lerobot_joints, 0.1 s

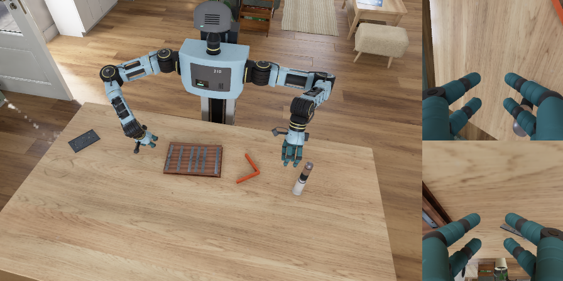R joints 78 64 -96 107 97 -92 135, 353 -278 69, -40 1 -91, -4 -100 0, 30, tips 18 -23 131, 19 23 131, -19 22 131, -19 -23 131. L joints 92 89 -74 115 85 -81 34, 479 403 286, 47 0 -89, -88 -14 -46, 28, tips 19 22 131, 19 -22 131, -19 -22 131, -19 22 131. Torso joints 656. Base. Camera 1152 244 1166, -62 -15 -77, -22 97 -1
{"right_j1.pos": 78.0, "right_j2.pos": 63.8, "right_j3.pos": -95.9, "right_j4.pos": 107.3, "right_j5.pos": 96.8, "right_j6.pos": -92.1, "right_j7.pos": 135.4, "right_grip.pos": 27, "right_thumb_x.pos": 18.4, "right_thumb_y.pos": -22.6, "right_thumb_z.pos": 131.4, "right_index_x.pos": 18.6, "right_index_y.pos": 23.2, "right_index_z.pos": 131.3, "right_middle_x.pos": -18.6, "right_middle_y.pos": 22.5, "right_middle_z.pos": 131.1, "right_ring_x.pos": -18.6, "right_ring_y.pos": -23.0, "right_ring_z.pos": 130.9, "left_j1.pos": 92.4, "left_j2.pos": 89.1, "left_j3.pos": -74.4, "left_j4.pos": 115.0, "left_j5.pos": 85.3, "left_j6.pos": -81.2, "left_j7.pos": 34.1, "left_grip.pos": 25, "left_thumb_x.pos": 18.7, "left_thumb_y.pos": 22.2, "left_thumb_z.pos": 131.2, "left_index_x.pos": 18.6, "left_index_y.pos": -22.4, "left_index_z.pos": 131.3, "left_middle_x.pos": -18.6, "left_middle_y.pos": -22.5, "left_middle_z.pos": 130.9, "left_ring_x.pos": -18.6, "left_ring_y.pos": 22.2, "left_ring_z.pos": 130.9, "t1.pos": 656.1, "forward.pos": 0.0, "left.pos": 0.0, "turn_left.pos": 0.0}

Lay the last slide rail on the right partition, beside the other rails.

{"right_j1.pos": 75.5, "right_j2.pos": 80.3, "right_j3.pos": -96.0, "right_j4.pos": 115.2, "right_j5.pos": 98.4, "right_j6.pos": -87.3, "right_j7.pos": 142.0, "right_grip.pos": 27, "right_thumb_x.pos": 18.4, "right_thumb_y.pos": -22.8, "right_thumb_z.pos": 131.4, "right_index_x.pos": 18.6, "right_index_y.pos": 22.6, "right_index_z.pos": 131.3, "right_middle_x.pos": -18.6, "right_middle_y.pos": 22.2, "right_middle_z.pos": 131.6, "right_ring_x.pos": -18.6, "right_ring_y.pos": -22.7, "right_ring_z.pos": 131.7, "left_j1.pos": 92.4, "left_j2.pos": 89.0, "left_j3.pos": -74.4, "left_j4.pos": 115.0, "left_j5.pos": 85.2, "left_j6.pos": -81.3, "left_j7.pos": 34.2, "left_grip.pos": 26, "left_thumb_x.pos": 18.7, "left_thumb_y.pos": 22.4, "left_thumb_z.pos": 131.2, "left_index_x.pos": 18.6, "left_index_y.pos": -22.7, "left_index_z.pos": 131.4, "left_middle_x.pos": -18.6, "left_middle_y.pos": -22.0, "left_middle_z.pos": 131.3, "left_ring_x.pos": -18.6, "left_ring_y.pos": 21.8, "left_ring_z.pos": 131.5, "t1.pos": 656.2, "forward.pos": 0.1, "left.pos": 0.0, "turn_left.pos": 0.0}
